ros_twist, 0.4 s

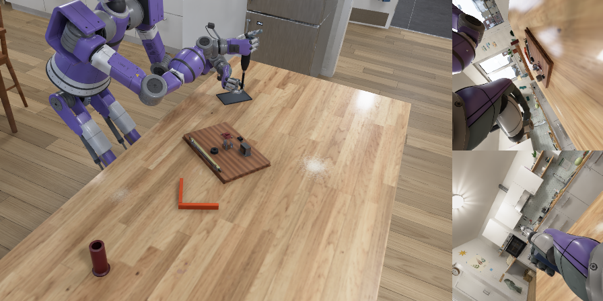R 580 264 1109, 34 94 7, 94 -35 4, 0, tips 66 95 80, 21 38 78, 5 35 75, -11 33 73. L 568 206 886, 98 -6 -19, 6 100 -3, 0, tips 18 -39 107, 19 -52 108, 7 -45 63, -10 -44 55. Base. Camera 1054 -1205 1717, -28 74 -62, 91 41 8

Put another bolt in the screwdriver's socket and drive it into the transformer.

right_twist: {linear: {x: 0.000, y: 0.000, z: 0.000}, angular: {x: 0.00, y: 0.00, z: 0.00}}
right_gripper: {position: 0.000}
right_thumb: {thumb_x: 0.000, thumb_y: 0.000, thumb_z: 0.000}
right_index: {index_x: 0.000, index_y: 0.000, index_z: 0.000}
right_middle: {middle_x: 0.000, middle_y: 0.000, middle_z: 0.000}
right_ring: {ring_x: 0.000, ring_y: 0.000, ring_z: 0.000}
left_twist: {linear: {x: -0.004, y: -0.003, z: 0.001}, angular: {x: 0.00, y: 0.00, z: 0.00}}
left_gripper: {position: 0.000}
left_thumb: {thumb_x: 0.000, thumb_y: 0.000, thumb_z: 0.000}
left_index: {index_x: 0.000, index_y: 0.000, index_z: 0.000}
left_middle: {middle_x: 0.000, middle_y: 0.000, middle_z: 0.000}
left_ring: {ring_x: 0.000, ring_y: 0.000, ring_z: 0.000}
cmd_vel: {linear: {x: 0.000, y: 0.000}, angular: {z: 0.000}}
